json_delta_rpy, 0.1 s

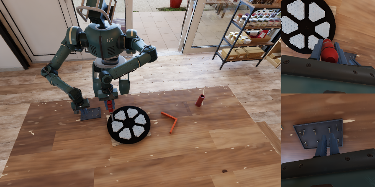R 490 -104 50, -2 6 -100, 31 -95 -6, 9. L 557 111 221, 25 6 -97, 24 -97 0, 30. Base. Camera 1100 282 983, -66 1 -75, -2 100 4

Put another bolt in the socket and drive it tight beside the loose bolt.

{"right": {"position": {"x": 0.2, "y": -1.3, "z": -4.7}, "rotation": {"roll": -0.8, "pitch": -0.2, "yaw": -1.0}, "grip": 0.09}, "left": {"grip": 0.00}}
